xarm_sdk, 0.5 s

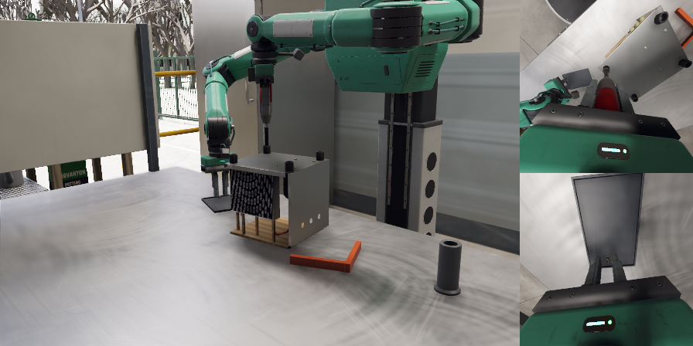R 484 -304 26, 1 0 -100, 97 -24 1, 20. L 495 -66 305, 0 0 -100, 69 72 0, 34. Camera 1343 864 438, -64 -73 -24, -75 67 -3
right.set_servo_cartesian([484.0, -304.2, 25.8, 179.7, -0.2, 76.2])
right.set_gripper_position(153)
left.set_servo_cartesian([495.5, -66.1, 304.6, -179.8, -0.1, 136.0])
left.set_gripper_position(264)

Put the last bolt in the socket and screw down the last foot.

right.set_servo_cartesian([484.2, -304.2, 25.8, 179.7, -0.2, 76.2])
left.set_servo_cartesian([495.4, -65.5, 313.1, -180.0, 0.0, 136.0])
left.set_gripper_position(187)
